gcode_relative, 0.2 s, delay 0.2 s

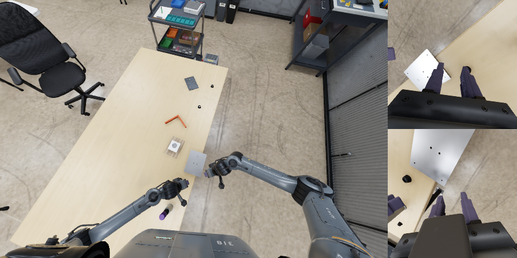R 258 -91 98, -12 26 -96, 41 -86 -29, 36. L 183 64 98, 13 -26 -96, -42 86 -29, 36. Base. Camera 216 4 995, 36 2 -93, 7 -100 0

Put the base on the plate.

T2 G91 G1 X0.0 Y0.0 Z0.0 A0.0 B0.0 C0.0 S36.0
M100 (base) 5.0 -11.6 2.4
